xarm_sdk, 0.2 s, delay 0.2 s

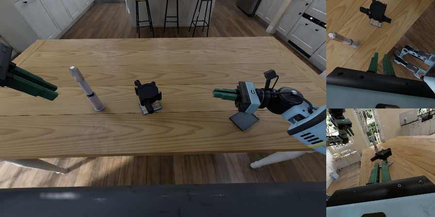R 508 -203 924, 25 97 -6, 96 -26 -7, 8. L 404 254 1050, 21 -37 -91, -87 -50 0, 15. Base. Head -1 54. Camera 203 -1 1253, 59 -1 -81, -2 -100 0
right.set_servo_cartesian([507.9, -202.8, 923.7, -131.7, -84.7, 27.0])
right.set_gripper_position(61)
left.set_servo_cartesian([403.5, 253.6, 1050.3, 179.8, -25.0, -59.8])
left.set_gripper_position(117)
base.move(0.0, 0.0, 0.0)
head.move(-1.0, 54.0)

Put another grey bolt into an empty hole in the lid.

right.set_servo_cartesian([507.8, -202.8, 923.7, -131.9, -84.7, 27.2])
right.set_gripper_position(0)
base.move(6.2, 68.2, 0.1)
